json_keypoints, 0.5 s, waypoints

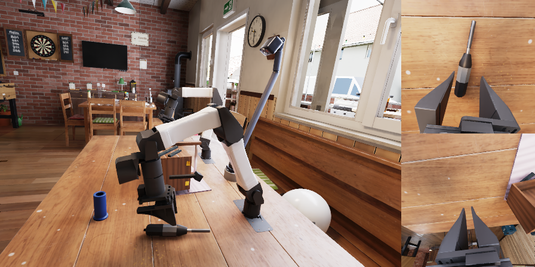R 302 -356 164, 34 3 -94, -10 100 0, 14. L 371 365 75, -16 5 -99, 21 98 2, 56. Camera 474 923 483, -28 -93 -24, -96 27 7
{"right": {"points": [260.7, -359.7, 276.4, 303.3, -373.0, 163.6, 299.9, -338.7, 163.6]}, "left": {"points": [390.7, 359.3, 192.8, 379.0, 402.7, 75.3, 363.4, 328.2, 73.9]}}

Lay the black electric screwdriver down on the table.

{"right": {"points": [260.8, -359.7, 276.4, 303.4, -373.0, 163.7, 300.1, -338.7, 163.7]}, "left": {"points": [389.1, 358.9, 199.5, 377.3, 401.9, 81.8, 361.7, 327.5, 80.7]}}
